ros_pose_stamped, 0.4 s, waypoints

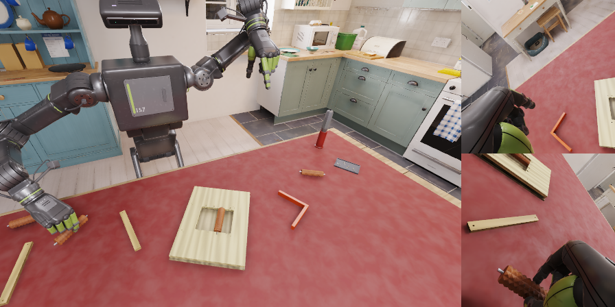R 347 -343 69, 0 -1 -100, 71 71 0, 9, tips 15 29 124, 15 63 125, 7 44 65, -10 41 58, -22 41 53. L 363 303 475, 0 0 -100, -100 0 0, 72, tips 15 12 123, 15 -105 124, 6 -44 74, -10 -40 66, -21 -39 60. Base. Camera 944 -78 681, -72 37 -58, 43 90 3
right_pose: {position: {x: 0.3475, y: -0.3429, z: 0.0688}, orientation: {x: 0.384, y: 0.923, z: -0.003, w: 0.003}}
right_gripper: {position: 0.0090}
right_thumb: {thumb_x: 0.0151, thumb_y: 0.0295, thumb_z: 0.1242}
right_index: {index_x: 0.0152, index_y: 0.0634, index_z: 0.1251}
right_middle: {middle_x: 0.0066, middle_y: 0.0435, middle_z: 0.0652}
right_ring: {ring_x: -0.0098, ring_y: 0.0411, ring_z: 0.0577}
right_little: {little_x: -0.0216, little_y: 0.0407, little_z: 0.0528}
left_pose: {position: {x: 0.3630, y: 0.3031, z: 0.4746}, orientation: {x: 0.707, y: -0.707, z: 0.001, w: 0.001}}
left_gripper: {position: 0.0719}
left_thumb: {thumb_x: 0.0151, thumb_y: 0.0123, thumb_z: 0.1230}
left_index: {index_x: 0.0151, index_y: -0.1054, index_z: 0.1237}
left_middle: {middle_x: 0.0060, middle_y: -0.0439, middle_z: 0.0742}
left_ring: {ring_x: -0.0098, ring_y: -0.0402, ring_z: 0.0662}
left_little: {little_x: -0.0209, little_y: -0.0387, little_z: 0.0599}
base: {forward: 0.0000, left: 0.0000, turn_left: 0.000}

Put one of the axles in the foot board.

right_pose: {position: {x: 0.3477, y: -0.3435, z: 0.0727}, orientation: {x: 0.384, y: 0.923, z: -0.003, w: 0.002}}
right_gripper: {position: 0.0000}
right_thumb: {thumb_x: 0.0161, thumb_y: 0.0423, thumb_z: 0.1206}
right_index: {index_x: 0.0173, index_y: 0.0513, index_z: 0.1213}
right_middle: {middle_x: 0.0066, middle_y: 0.0445, middle_z: 0.0632}
right_ring: {ring_x: -0.0107, ring_y: 0.0427, ring_z: 0.0555}
right_little: {little_x: -0.0216, little_y: 0.0416, little_z: 0.0512}
left_pose: {position: {x: 0.3631, y: 0.3029, z: 0.4746}, orientation: {x: 0.707, y: -0.707, z: 0.001, w: 0.001}}
left_gripper: {position: 0.0717}
left_thumb: {thumb_x: 0.0150, thumb_y: 0.0120, thumb_z: 0.1231}
left_index: {index_x: 0.0154, index_y: -0.1057, index_z: 0.1242}
left_middle: {middle_x: 0.0057, middle_y: -0.0440, middle_z: 0.0740}
left_ring: {ring_x: -0.0105, ring_y: -0.0403, ring_z: 0.0670}
left_little: {little_x: -0.0207, little_y: -0.0387, little_z: 0.0597}
